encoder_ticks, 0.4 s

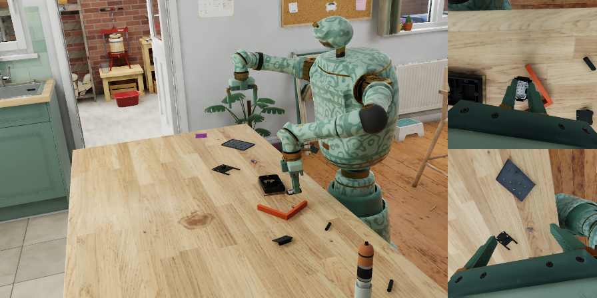R joints 107 59 -80 117 144 -127 19, 441 -269 1012, 0 -1 -100, -100 8 0, 110. L joints 103 57 -110 112 114 -91 66, 439 286 832, -10 2 -99, 26 96 0, 22. Torso joints 258. Base. Camera 1079 1593 1566, -26 -89 -37, -95 30 -6
3262,2722,1133,3383,3688,607,2261,110,3219,2701,791,3323,3350,1012,2800,22,258,0,0,2048

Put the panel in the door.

3262,2722,1133,3382,3688,607,2260,110,3217,2522,799,3296,3390,1019,2944,0,258,0,0,2048
